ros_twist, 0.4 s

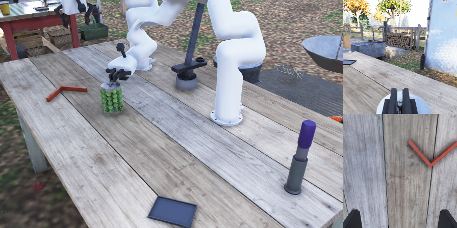R 381 -309 291, 0 0 -100, 100 0 0, 89. L 368 -3 143, 77 64 0, 64 -77 2, 6. Camera 860 1068 644, -50 -70 -51, -81 59 0

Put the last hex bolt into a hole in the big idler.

right_twist: {linear: {x: 0.000, y: 0.000, z: 0.000}, angular: {x: 0.00, y: 0.00, z: 0.00}}
right_gripper: {position: 0.089}
left_twist: {linear: {x: 0.001, y: 0.001, z: -0.004}, angular: {x: 0.00, y: 0.00, z: 0.00}}
left_gripper: {position: 0.005}
